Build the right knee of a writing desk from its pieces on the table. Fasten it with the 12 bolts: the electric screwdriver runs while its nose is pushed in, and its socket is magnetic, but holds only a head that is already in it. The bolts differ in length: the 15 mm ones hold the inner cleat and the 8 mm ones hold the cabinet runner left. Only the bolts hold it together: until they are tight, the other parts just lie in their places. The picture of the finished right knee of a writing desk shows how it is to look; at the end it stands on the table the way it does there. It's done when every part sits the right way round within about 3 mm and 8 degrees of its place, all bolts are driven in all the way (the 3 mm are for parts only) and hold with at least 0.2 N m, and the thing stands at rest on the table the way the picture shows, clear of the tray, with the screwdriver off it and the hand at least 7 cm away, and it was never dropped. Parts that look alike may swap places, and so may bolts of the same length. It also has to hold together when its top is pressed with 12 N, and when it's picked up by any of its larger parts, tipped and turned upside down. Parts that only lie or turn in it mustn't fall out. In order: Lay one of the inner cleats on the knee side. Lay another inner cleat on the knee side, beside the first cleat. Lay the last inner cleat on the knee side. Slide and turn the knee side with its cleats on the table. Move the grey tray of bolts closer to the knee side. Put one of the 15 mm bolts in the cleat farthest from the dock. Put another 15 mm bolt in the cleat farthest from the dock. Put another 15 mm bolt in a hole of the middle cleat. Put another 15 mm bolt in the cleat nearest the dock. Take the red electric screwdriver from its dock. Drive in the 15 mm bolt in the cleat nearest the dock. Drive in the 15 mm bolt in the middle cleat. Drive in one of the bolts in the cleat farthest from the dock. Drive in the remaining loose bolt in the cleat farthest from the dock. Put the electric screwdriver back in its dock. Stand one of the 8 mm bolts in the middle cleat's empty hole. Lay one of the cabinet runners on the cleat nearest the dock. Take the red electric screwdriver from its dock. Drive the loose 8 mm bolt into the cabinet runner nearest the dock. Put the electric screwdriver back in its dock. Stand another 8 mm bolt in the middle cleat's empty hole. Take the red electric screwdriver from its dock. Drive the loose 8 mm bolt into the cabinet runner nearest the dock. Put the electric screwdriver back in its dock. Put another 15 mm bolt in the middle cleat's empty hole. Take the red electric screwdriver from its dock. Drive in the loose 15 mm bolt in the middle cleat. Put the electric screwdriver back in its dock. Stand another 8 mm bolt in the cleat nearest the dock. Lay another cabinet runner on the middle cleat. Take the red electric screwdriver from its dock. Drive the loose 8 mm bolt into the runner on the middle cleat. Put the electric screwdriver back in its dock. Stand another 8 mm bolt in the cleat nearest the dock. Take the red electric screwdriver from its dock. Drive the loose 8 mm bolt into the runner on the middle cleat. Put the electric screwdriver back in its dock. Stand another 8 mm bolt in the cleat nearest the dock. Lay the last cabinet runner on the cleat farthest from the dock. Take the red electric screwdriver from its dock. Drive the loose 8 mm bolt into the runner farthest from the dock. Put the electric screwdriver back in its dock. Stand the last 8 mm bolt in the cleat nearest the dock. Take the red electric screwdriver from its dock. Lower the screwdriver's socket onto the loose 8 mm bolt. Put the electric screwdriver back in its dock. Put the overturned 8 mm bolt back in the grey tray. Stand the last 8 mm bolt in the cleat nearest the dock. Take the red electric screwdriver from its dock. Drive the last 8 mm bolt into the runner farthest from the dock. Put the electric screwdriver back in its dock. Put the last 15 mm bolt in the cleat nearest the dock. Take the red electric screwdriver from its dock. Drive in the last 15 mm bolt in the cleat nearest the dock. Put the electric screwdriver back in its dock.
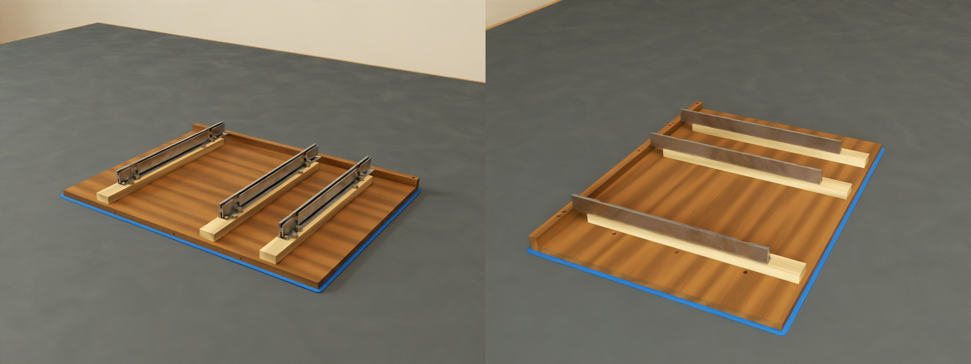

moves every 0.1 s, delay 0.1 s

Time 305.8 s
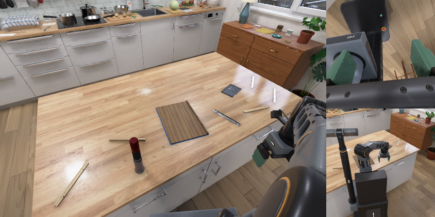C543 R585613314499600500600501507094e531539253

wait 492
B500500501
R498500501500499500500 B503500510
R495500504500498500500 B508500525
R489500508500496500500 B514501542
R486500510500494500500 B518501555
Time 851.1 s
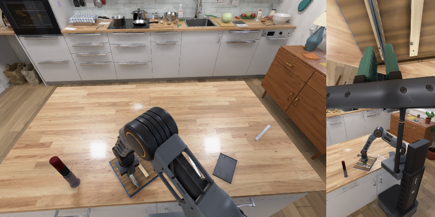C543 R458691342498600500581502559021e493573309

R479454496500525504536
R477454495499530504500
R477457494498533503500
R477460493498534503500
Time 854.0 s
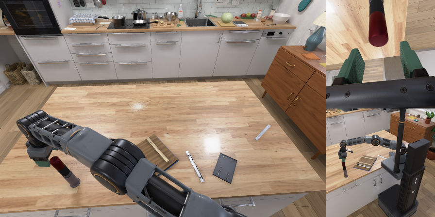C543 R387643334474597499506500400061e475588296

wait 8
R500503501500500500492
R501510501
R501519501
R502527500
R502530499
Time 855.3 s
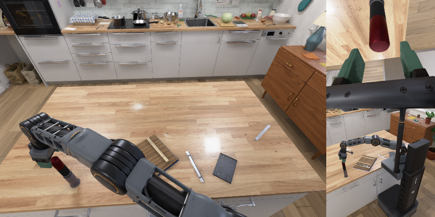C543 R387647334474597499506500400061e474588296

R501526499
R500519500
R499514500
R499508500
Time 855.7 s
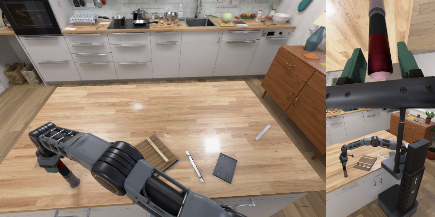C543 R387658334475597499506500400053e473591297

R500503500
hold
hold
R500500500500501500460
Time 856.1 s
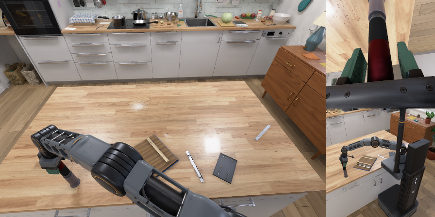C543 R387660334474597499506500400053e473592297

R500500500500501500460
R500499500500500500460
hold
hold
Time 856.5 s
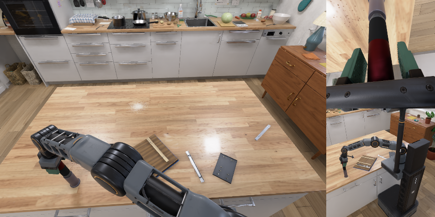C543 R387660334474597499505500400053e473592297

R500500500500500500460
R500500500500500500461
hold
hold
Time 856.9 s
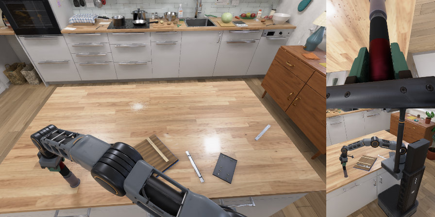C543 R387660334474597499505501400034e473592297

hold
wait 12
R500493499
R499483499
R499470499
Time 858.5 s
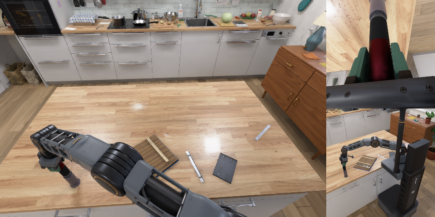C543 R387660334475597499506501400034e473592297

R499461501
R499458501
R501460501
R501461501501498502500
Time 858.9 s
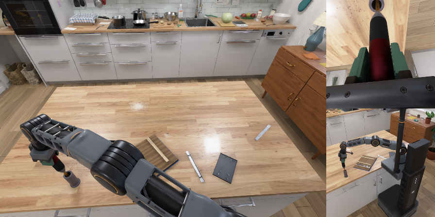C543 R386645334475597499506500400034e474589296

R502462501502497503500
R508465502502495503500
R516472503502493502500
R531486506501491499500
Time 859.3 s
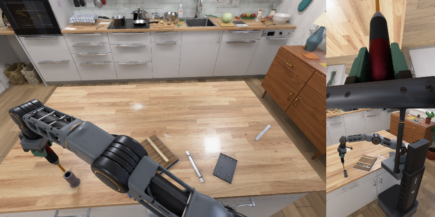C543 R388629334472596499510503401034e477582296

R545501508499490495500
R551509506498489494500
R549510504499488495500
R548510505499487497500
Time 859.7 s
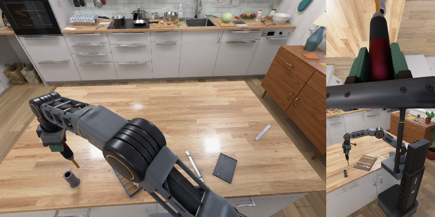C543 R405628337476597495525501403034e488567295

R548511508499486498500
R550511510499486499500
R549509509500487500500
R550509509500488501500
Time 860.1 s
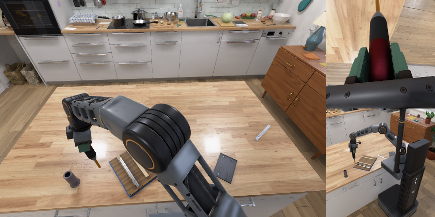C543 R426633340480597490544500410034e499558295

R550510508500489501500
R549511509500491501500
R549510509500493501500
R548510508500495501500
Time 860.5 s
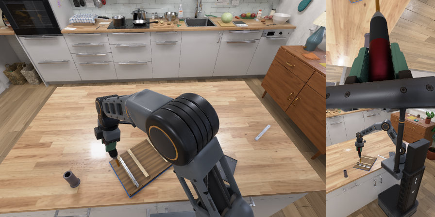C543 R447638344480597487558501419034e509552295

R546512507500497500500
R543516507
R538521506498500499500
R525521504
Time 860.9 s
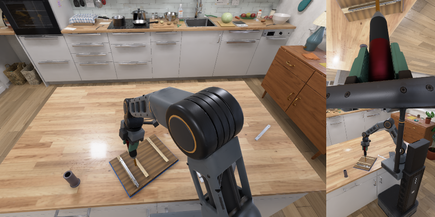C543 R467644348479597486562502422034e517549296

R511518502
R502510500
hold
hold
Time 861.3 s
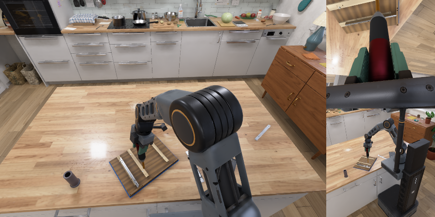C543 R474652349480597484562500422034e518551300

hold
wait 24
R499500498
R497501496
R496502496
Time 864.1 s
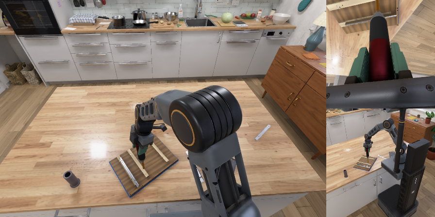C543 R474652348480597484562500422034e518551299

R496504497
R498505498
R499505499
R500504500
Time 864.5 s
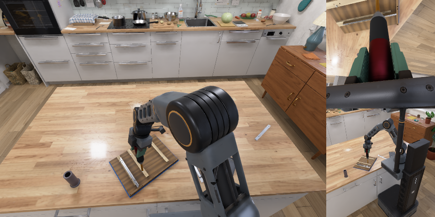C543 R472654347480597484562500422034e516551300

R501503500
R501502500
R500501500
hold
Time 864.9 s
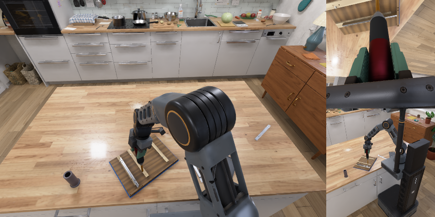C543 R472656347480597484562500422034e516552301

R500499501
hold
hold
hold
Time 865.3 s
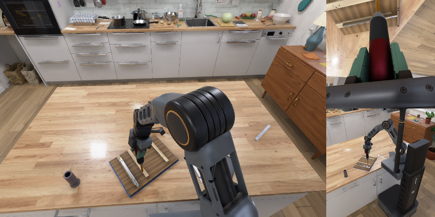C543 R472657347480597484562500422034e516552301

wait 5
R501500499
hold
hold
R500500500
hold
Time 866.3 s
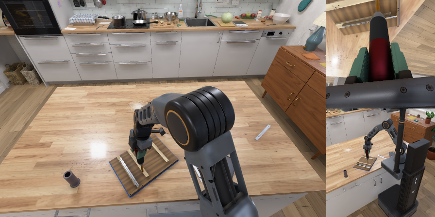C543 R472657347480597484562500422034e516552301

R500500500
hold
hold
hold
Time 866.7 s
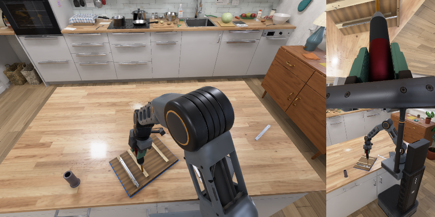C543 R472657347480597484562500422034e516553301

R501501500
R501502500
hold
hold
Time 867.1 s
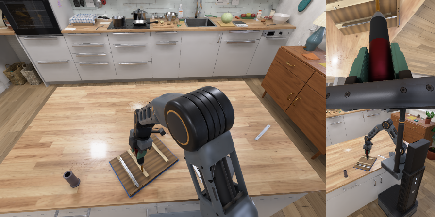C543 R472657347480597484562500422034e516553301

hold
hold
hold
hold
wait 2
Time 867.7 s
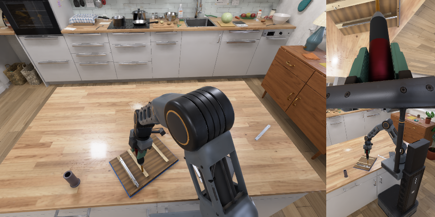C543 R472657347480597484562500422034e516553301

hold
hold
hold
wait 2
R499501499
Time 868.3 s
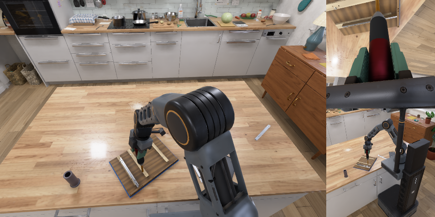C543 R472657347480597484562500422034e516553301

hold
R500501500
R501500501
hold
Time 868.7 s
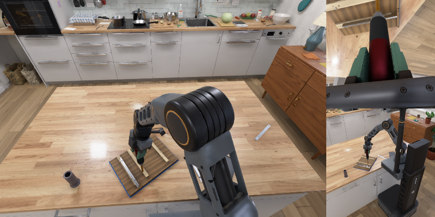C543 R472657347480597485562500422034e516553301

R500501501
hold
R499501501
R499501500
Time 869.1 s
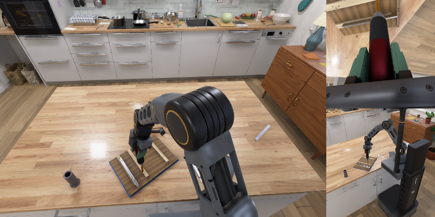C543 R472657347480597484562500422034e516553302

R499501499
R500500498
hold
R500501499
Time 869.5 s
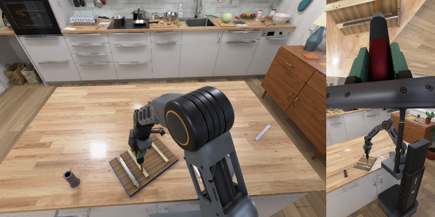C543 R472657347480597485562501422034e516553301

hold
hold
R500501500
hold
hold
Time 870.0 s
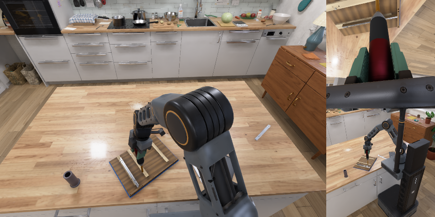C543 R472658347480597485562500422034e515553301

hold
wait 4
R500499500500500501500
R500496500
R499492500
